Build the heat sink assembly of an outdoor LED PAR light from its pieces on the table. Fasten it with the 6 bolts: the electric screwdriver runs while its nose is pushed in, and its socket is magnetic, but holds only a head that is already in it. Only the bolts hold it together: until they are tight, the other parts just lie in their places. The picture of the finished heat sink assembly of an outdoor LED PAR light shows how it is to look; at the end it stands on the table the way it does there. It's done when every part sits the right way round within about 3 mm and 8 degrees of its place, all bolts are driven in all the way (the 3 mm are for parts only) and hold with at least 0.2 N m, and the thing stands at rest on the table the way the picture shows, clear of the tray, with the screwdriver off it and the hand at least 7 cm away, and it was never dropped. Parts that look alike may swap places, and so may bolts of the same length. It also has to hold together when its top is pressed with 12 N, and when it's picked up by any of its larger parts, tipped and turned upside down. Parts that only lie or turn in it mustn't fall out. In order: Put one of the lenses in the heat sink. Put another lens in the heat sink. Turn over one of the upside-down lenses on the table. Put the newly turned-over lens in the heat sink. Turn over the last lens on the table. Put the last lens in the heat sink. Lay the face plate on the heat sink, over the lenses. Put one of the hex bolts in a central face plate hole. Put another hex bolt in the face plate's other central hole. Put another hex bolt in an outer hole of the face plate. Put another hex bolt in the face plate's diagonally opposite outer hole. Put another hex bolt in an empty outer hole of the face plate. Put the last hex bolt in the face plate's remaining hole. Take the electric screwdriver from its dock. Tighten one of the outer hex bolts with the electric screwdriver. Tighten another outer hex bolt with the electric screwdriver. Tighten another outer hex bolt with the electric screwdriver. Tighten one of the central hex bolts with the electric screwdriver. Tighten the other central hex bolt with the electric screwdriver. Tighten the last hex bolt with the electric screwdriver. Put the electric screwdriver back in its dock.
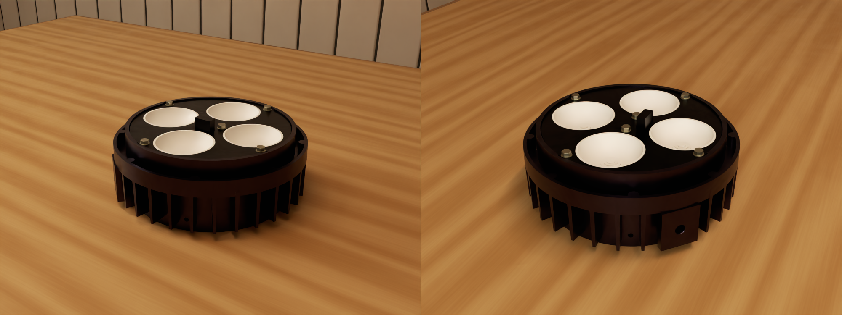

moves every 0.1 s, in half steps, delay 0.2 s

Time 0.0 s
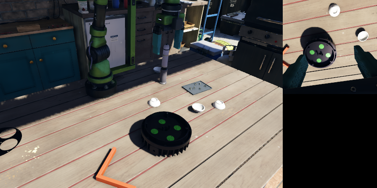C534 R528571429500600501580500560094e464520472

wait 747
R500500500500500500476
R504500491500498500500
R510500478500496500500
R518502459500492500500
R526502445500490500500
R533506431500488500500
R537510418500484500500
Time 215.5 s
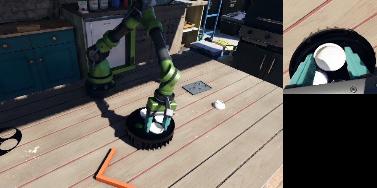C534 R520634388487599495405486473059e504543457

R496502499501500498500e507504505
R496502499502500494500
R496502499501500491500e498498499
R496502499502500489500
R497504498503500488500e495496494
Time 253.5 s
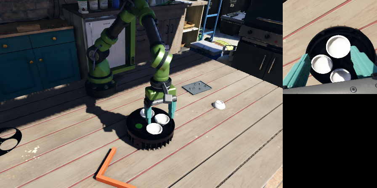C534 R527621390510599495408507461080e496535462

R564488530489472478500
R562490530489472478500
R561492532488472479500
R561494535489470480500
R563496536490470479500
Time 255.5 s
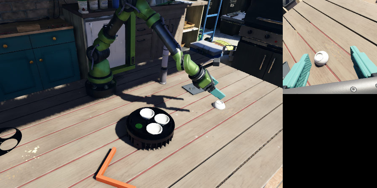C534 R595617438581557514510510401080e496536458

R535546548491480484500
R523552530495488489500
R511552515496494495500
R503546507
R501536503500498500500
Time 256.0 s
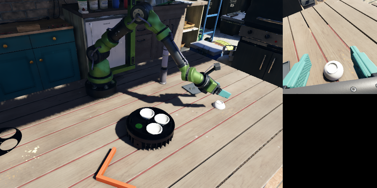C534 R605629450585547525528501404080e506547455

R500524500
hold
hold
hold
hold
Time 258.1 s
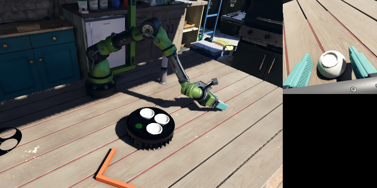C534 R607646452584547526529500404074e514557453

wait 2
R500502500
R500506500
R500506500
R500506500
R500506500
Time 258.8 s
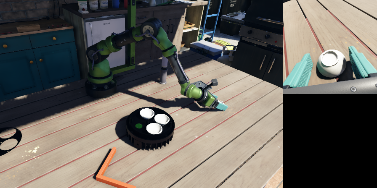C534 R607647452584547526529500404074e514558453

R500506500
R500500500
hold
hold
hold
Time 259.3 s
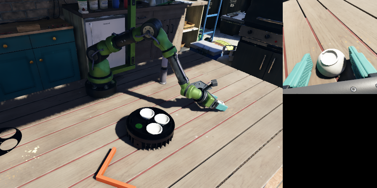C534 R607647452584547526529500404074e514558453

hold
hold
R500500500500500500495
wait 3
R500500500500500500495
R500500500500500500495
R500500500501500498495
R500500500501500498495
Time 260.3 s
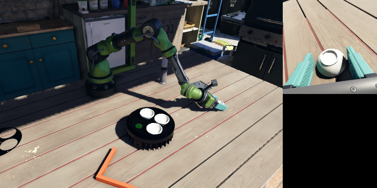C534 R607647452584547526529500404064e514558453

R500500500500500500495
hold
hold
R502500501500500500495
hold
R500500500
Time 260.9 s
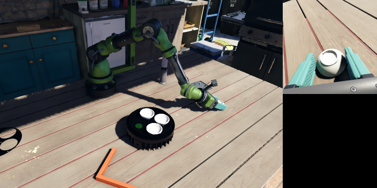C534 R607647452585547526529500404059e514559452

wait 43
R500488500
R498472499499500502500
R493468495494498505500
R486472493486492510500
R481482489479488512500
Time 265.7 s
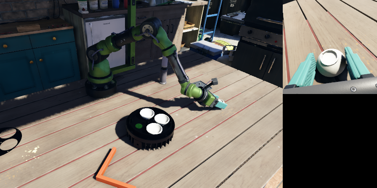C534 R607643452584548525530499405059e512555453

R477490484477488516500
R474494482473486518500
R473496479470486518500
R471500478472486520500
R472502481472486520500
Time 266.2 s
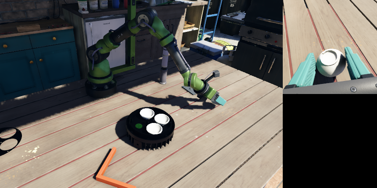C534 R601640448574564522541484410059e508547457

R473502479472486520500
R472504481472484520500
R472502481473484518500
R475502480471486517500
R474502477470486518500
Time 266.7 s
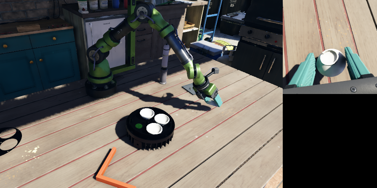C534 R593640443558581512558470424059e507544465

R473502476472486520500
R473500476472486520500
R473500479472486520500
R473502479472486520500
R473502479472486520500
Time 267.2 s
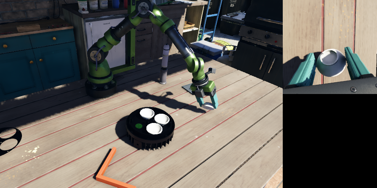C534 R585640436540591493574463444059e509543475

R474502477470486518500e501500520
R474500477470486518500
R474498477473484518500e500500514
R473500479472484520500e499500512
R473498476472486520500e500500514
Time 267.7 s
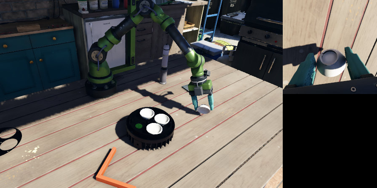C534 R578641430526593473587465466059e509544482

R474498477472486520500e502502518
R474500477470486518500e502504521
R474500477471486517500e504506519
R477500477473486518500e503504514
R477500477472486520500e503504507
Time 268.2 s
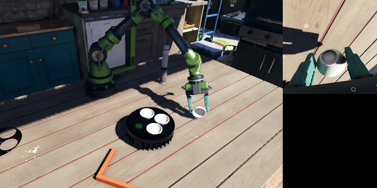C534 R570641423516586451596475487059e510544486

R476502479472486520500e502504504
R475502480473486518500e503504502
R479502481475488515500e503504502
R482502483478488514500e505506503
R485504487482490512500e508508503
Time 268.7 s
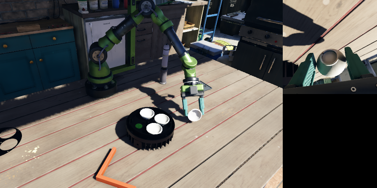C534 R564641418510574434599489503059e511546487

R488508492486492510500e508510503
R493512493488496506500e510512500
R495518494493498503500
R498514496
hold
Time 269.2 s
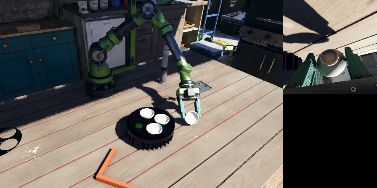C534 R561643415509565424599499511059e513549488

R500500500
hold
R500500500499500502500
R500502500
R500504500e501498491
R500506500
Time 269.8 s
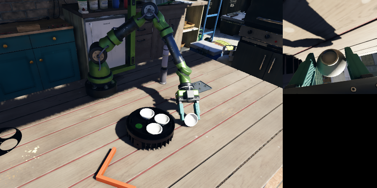C534 R561645415509564424599500512059e514549488

R500508500e501500488
R500508500
R499508497
R500508500e501500488
R500500500e498498499
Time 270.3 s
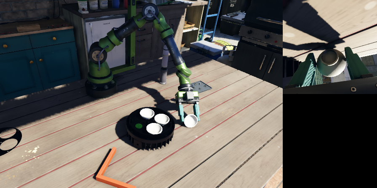C534 R561646415509564424599500511059e514550486

hold
hold
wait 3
R500500500500500500517
hold
hold
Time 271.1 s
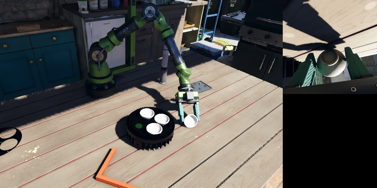C534 R561646415509564424599500512059e514550486

hold
hold
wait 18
R500498500
R498486499e491486489
R498472499503502499500
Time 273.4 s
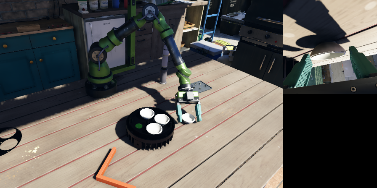C534 R561646415509564424599500512076e514549486

R500466500507506497500e474468467
R500466500513510495500
R497472501518516491500
R496484502521520490500
R495494504524522490500
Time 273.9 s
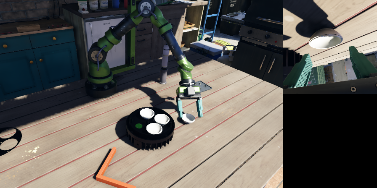C534 R560639414507570428600496506076e507542478

R497496505525522488500
R495498504526524491500
R496498502526524491500
R498500503525522488500
R498500503525522488500
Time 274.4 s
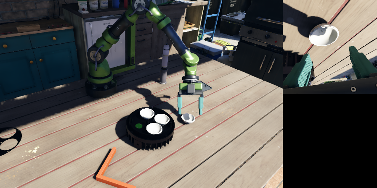C534 R559637416500585448597488479076e503539469

R496500502524522490500
R498500503524522490500
R499500504525522488500
R498500503525522488500
R498500503524522490500
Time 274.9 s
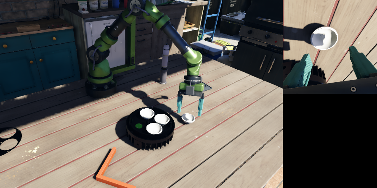C534 R559637417500594467590485458076e499538461

R499500504524524490500
R499502504526524491500
R499502504524522490500
R499500504524520490500
R499500504522520489500
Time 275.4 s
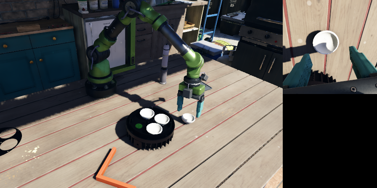C534 R558637418505599490576489436076e496538453

R499500502518518491500
R499500502517514492500
R502500501516512494500
R502500501513512495500
R502500501508508496500
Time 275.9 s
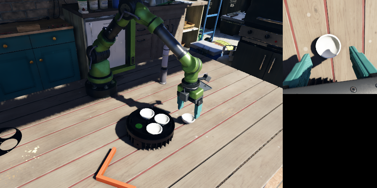C534 R558637418514599507564497423076e493539447

R501500503504506498500
R499500502503504499500
hold
hold
hold
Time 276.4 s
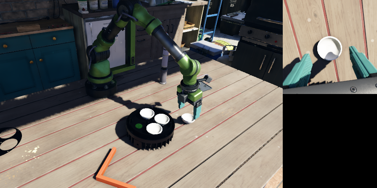C534 R559636419517598512559500419076e492539446

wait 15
R502500501497498505500
R503502502492498512500
R505504503489498516500
R504512505488498518500
R505528503487498515500
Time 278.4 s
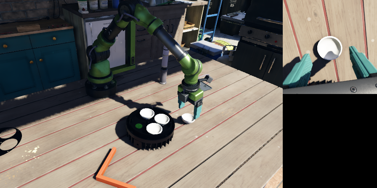C534 R559637419511599509560500420076e496540448

R503538502490498510500
R503536499495500507500
R499532497
R497526501
R499516502
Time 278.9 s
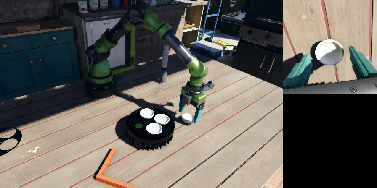C534 R560646420500600501561501420076e503546450

R500508500
hold
hold
hold
hold
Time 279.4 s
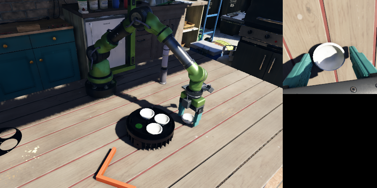C534 R560648420500600501560501420076e503546450

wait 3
R500500500500500500493
hold
hold
R500500500500500500504
R500500500500500500504
R500500500500500500504
hold
R500500500500500500504
R500500500500500500504
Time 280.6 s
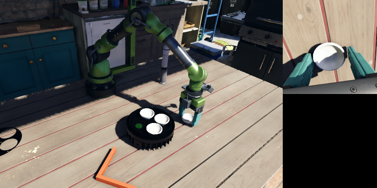C534 R560648420500600501560501420063e503546450

R500500500500500500504
hold
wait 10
R500494500
R501480503
R501460503500498500500
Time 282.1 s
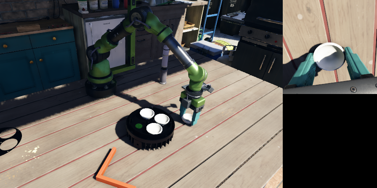C534 R560648420500600501560501420059e503546450

R498442499500496500500
R493432495500488500500
R484438491498476499500
R478450490498468499500
R475464487500466500500e467480492
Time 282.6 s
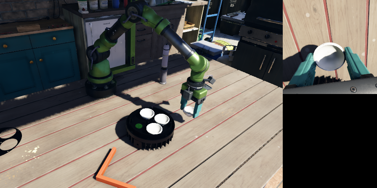C534 R559634419501600500566500425059e497539452

R476476489500464500500
R475486487498462499500
R475488487499464497500
R475490487501464498500
R476492489498464499500
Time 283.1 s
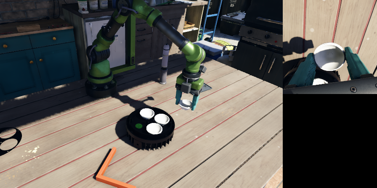C534 R551626416502600500589498455059e489535451

R475494490498464499500
R476492489501464498500
R476494489501464498500
R476496486498464499500
R476496486498462499500
